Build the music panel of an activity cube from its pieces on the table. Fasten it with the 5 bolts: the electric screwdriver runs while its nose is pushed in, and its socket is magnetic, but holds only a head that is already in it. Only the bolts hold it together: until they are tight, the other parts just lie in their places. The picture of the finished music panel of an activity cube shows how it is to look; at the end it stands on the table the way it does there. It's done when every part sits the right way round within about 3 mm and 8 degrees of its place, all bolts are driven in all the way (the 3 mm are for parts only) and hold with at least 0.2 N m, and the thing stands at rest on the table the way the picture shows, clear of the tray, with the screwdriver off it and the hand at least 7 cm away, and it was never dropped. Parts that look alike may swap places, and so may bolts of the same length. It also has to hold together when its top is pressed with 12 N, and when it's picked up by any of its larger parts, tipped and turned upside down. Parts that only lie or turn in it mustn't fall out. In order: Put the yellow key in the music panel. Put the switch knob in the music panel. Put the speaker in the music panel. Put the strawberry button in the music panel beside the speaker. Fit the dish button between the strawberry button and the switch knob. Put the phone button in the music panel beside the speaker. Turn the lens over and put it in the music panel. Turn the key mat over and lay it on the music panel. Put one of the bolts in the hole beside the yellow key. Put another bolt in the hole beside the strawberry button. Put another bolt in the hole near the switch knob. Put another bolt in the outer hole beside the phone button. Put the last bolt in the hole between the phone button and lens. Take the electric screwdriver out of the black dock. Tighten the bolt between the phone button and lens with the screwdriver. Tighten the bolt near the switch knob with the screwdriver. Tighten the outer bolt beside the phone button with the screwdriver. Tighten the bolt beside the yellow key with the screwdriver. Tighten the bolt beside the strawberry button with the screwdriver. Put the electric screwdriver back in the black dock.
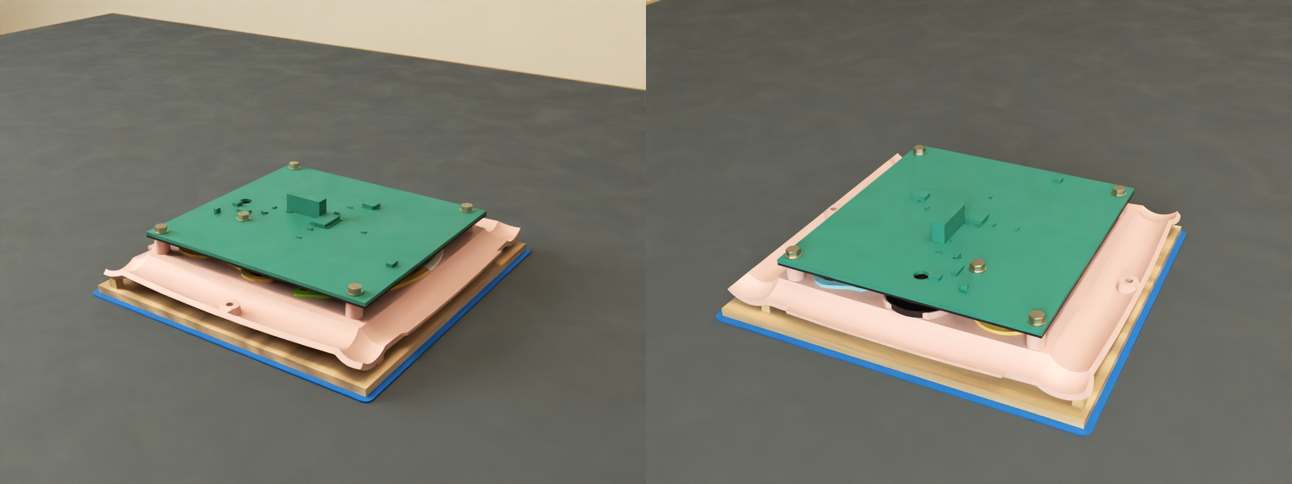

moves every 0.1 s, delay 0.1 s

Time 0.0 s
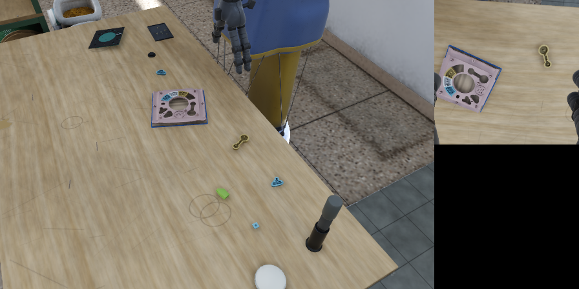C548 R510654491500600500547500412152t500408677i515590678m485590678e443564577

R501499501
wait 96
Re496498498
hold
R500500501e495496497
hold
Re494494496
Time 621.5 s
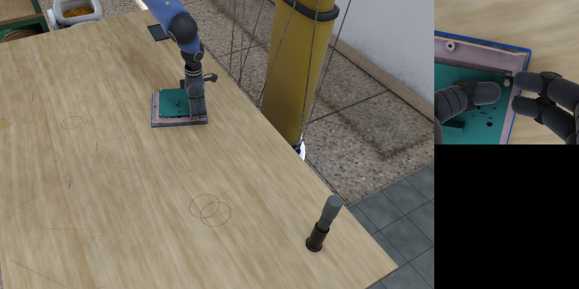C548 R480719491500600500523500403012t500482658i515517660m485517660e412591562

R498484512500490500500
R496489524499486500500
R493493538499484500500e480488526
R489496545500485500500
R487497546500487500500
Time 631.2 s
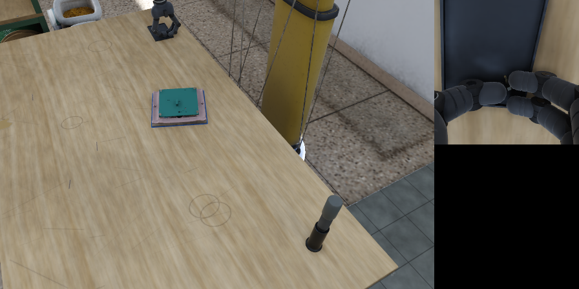C548 R437730642508600504587491549000t500488659i515511660m485511660e412575721

Rt500499500i500499500m500499500
R501500500t500502499i500498499m500498499
Rt500503498i500497498m500497498
hold
Rm500498499
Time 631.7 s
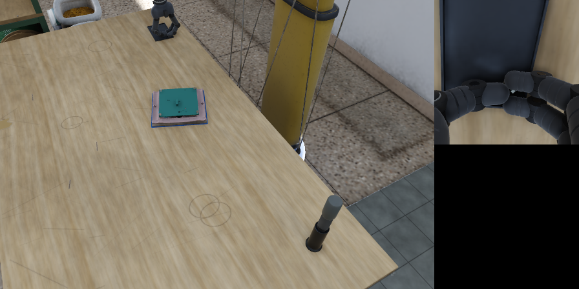C548 R437730642508600504587491549000t500492657i515506659m485506659e412575721

R501498499m500499500
Re514512514
hold
hold
hold
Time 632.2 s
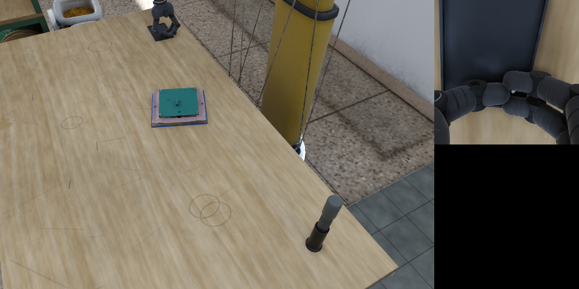C548 R437730642508600504587491549000t500492657i515506659m485506659e415578724

hold
hold
R502494499500499500500
R503486497500497500500
R503478491500494500500
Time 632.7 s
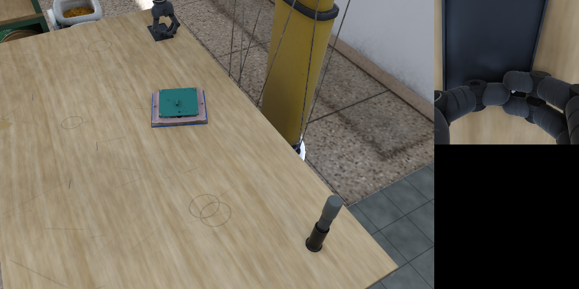C548 R437729641508600504586491550000t500492657i515506659m485506659e415578724

R503473483500490499500
R505473476500486498500
R506476472500483498500
R508481466500482499500e479501469
R510485459500483499500
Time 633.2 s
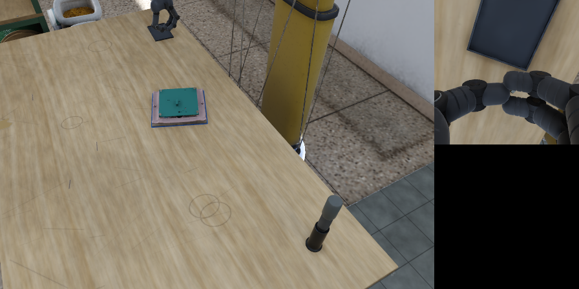C548 R439717632509600505574490567000t500492657i515506659m485506659e411576718

R511490454500484498500
R510494451500485498500e474511446
R510497451500485499500
R512498452500484499500
R512498452500484499500e483509441
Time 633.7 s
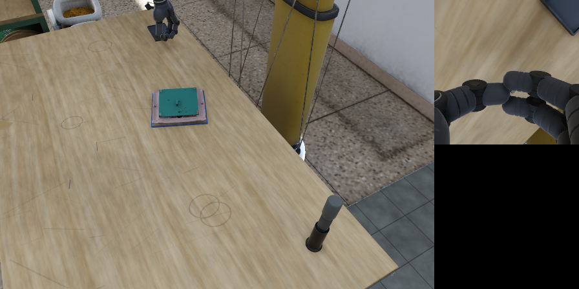C548 R444712607509599507549489587000t500492657i515506659m485506659e396581689

R511498451501484499500
R509498450501483498500
R508499450500483498500
R510499452500483499500e495503443
R512500451500483499500
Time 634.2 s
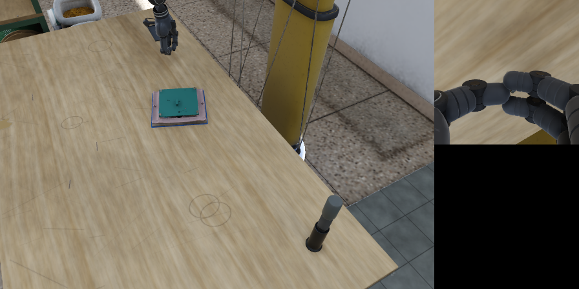C548 R449712577509599511515488598000t500492657i515506659m485506659e388586654

R511500452500483499500
R510501453500484499500e501494440
R510500454500484499500e502482434
R509498454501483499500
R510496452501483499500
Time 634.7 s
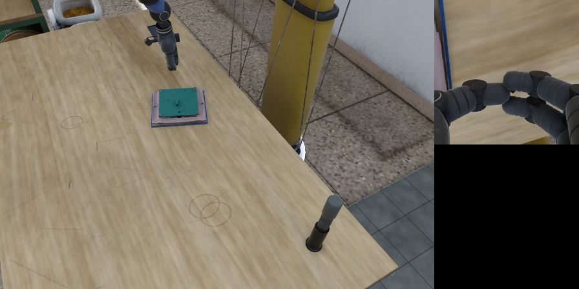C548 R454713550507599515483487598000t500492657i515506659m485506659e388583618

R511497453500483499500
R511499454500483500500
R511500453501483500500e518487442
R510500453501484500500e520476438
R510500453501486500500
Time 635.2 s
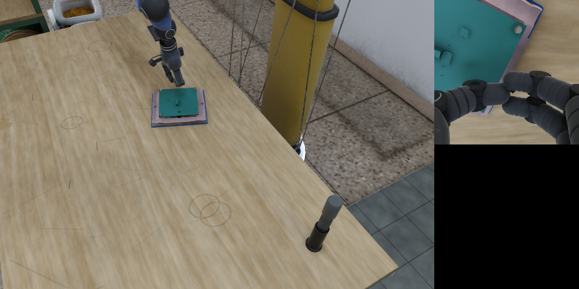C548 R459713524504598519452485586000t500492657i515506659m485506659e397580586

R511500455500487499500
R508501463500487499500
R505503471500488500500
R504505481500491501500
R503504490500494501500
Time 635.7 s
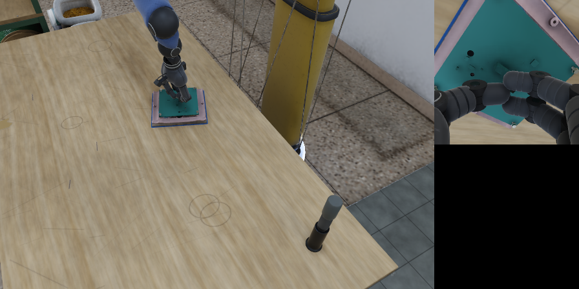C548 R463714503500598521432485572000t500492657i515506659m485506659e408576562

R502501496500497500500
hold
hold
hold
hold
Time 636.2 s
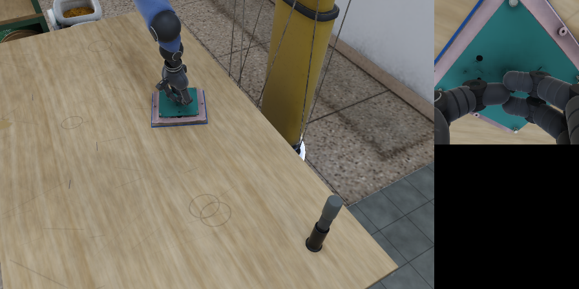C548 R463715502499598521429484569000t500492657i515506659m485506659e411576559

hold
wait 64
R500502500
R500506500
R500506501
R501504501
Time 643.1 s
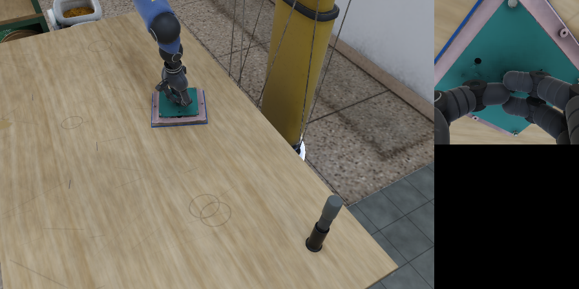C548 R463717502499598521429484569000t500492657i515506659m485506659e411577559

hold
hold
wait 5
R501500500
hold
R501500500
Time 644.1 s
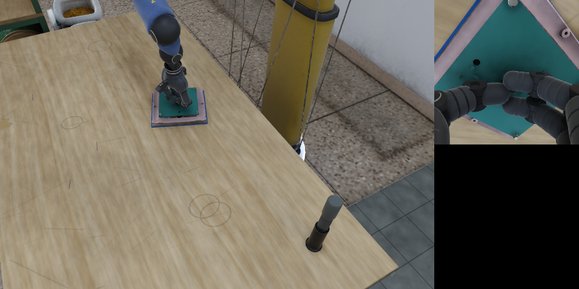C548 R463718502499598521429484569000t500492657i515506659m485506659e411578559

R501501500
hold
R502501500
hold
R501501500
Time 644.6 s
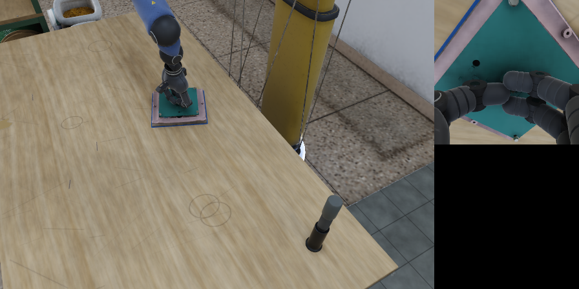C548 R463719502499598521429485569000t500492657i515506659m485506659e411579559

R501500500
R501499500
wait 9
Rt500499500i500502500m500502500
Rt500494501i500507501m500506500
Rt500491502i500510502m500509501
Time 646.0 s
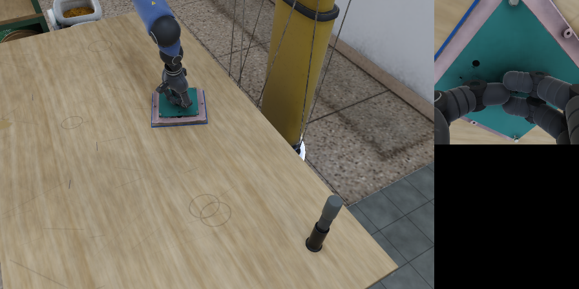C548 R463719502499598521429485569000t500492657i515506659m485506659e411579559

Rt500491501m500508501
Rt500493502
Rt500494501i500502500
Rt500498501
Rt500501500
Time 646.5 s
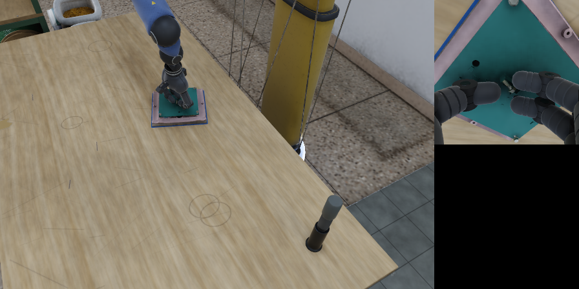C548 R463719502499598521429485569010t500482659i515515661m485515660e411579559

hold
hold
R501497499
R501495499
R501494500
R501493501
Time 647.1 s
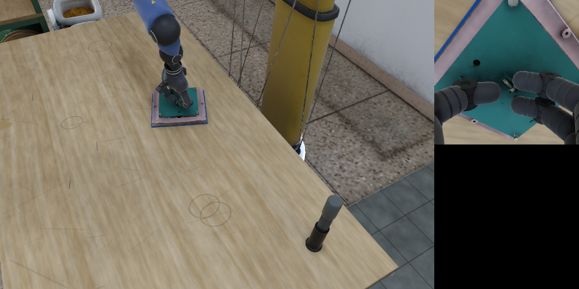C548 R463718502499598521429484569011t500482659i515516660m485516660e411578559

R501495500
hold
hold
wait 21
R501496500500501500500
R500491501501504500500
